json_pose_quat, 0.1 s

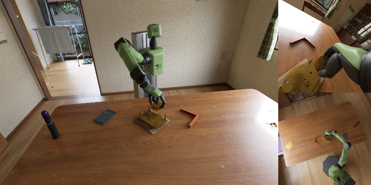R 588 -370 920, 5 1 -100, 88 47 5, 53, tips 16 15 125, 23 82 125, 6 83 125, -10 43 56. Base. Camera 1173 -811 1440, -75 42 -51, 52 85 -6
{"arm": {"position": [0.588, -0.370, 0.920], "rotation": [0.018, 0.513, 0.858, 0.019], "gripper": 0.053, "thumb": [0.016, 0.015, 0.125], "index": [0.023, 0.082, 0.125], "middle": [0.006, 0.083, 0.125], "ring": [-0.010, 0.043, 0.056]}, "base": [0.000, 0.000, 0.000]}

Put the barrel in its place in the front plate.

{"arm": {"position": [0.589, -0.370, 0.916], "rotation": [0.018, 0.517, 0.856, 0.019], "gripper": 0.038, "thumb": [0.020, 0.062, 0.108], "index": [0.021, 0.056, 0.121], "middle": [0.006, 0.058, 0.117], "ring": [-0.010, 0.042, 0.056]}}
